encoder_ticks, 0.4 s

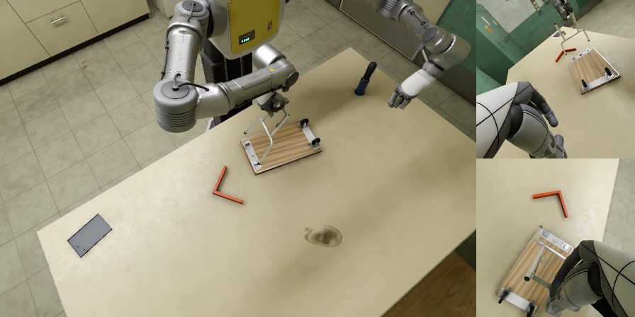R joints 89 56 -85 132 -91 71 22, 392 -71 1039, 20 64 -74, -23 -70 -67, 0, tips 19 46 121, 20 56 123, 7 49 68, -11 47 60. L joints 42 59 -27 100 101 -84 -51, 607 300 999, 0 0 -100, 0 100 0, 5, tips 17 -36 122, 19 -67 124, 7 -47 80, -11 -44 71. Torso joints 773. Base. Camera 880 -543 1894, -42 23 -88, 56 83 -5
3060,2687,1079,3553,1017,2857,2294,0,19,46,121,20,56,123,7,49,68,-11,47,60,2523,2715,1740,3181,3197,1088,1470,5,17,-36,122,19,-67,124,7,-47,80,-11,-44,71,773,0,0,2048

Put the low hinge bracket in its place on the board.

3043,2675,1065,3551,988,2857,2303,0,19,64,113,24,36,108,7,48,68,-11,47,60,2523,2716,1740,3182,3197,1088,1470,5,17,-35,123,19,-67,124,7,-47,80,-11,-44,70,773,0,0,2048
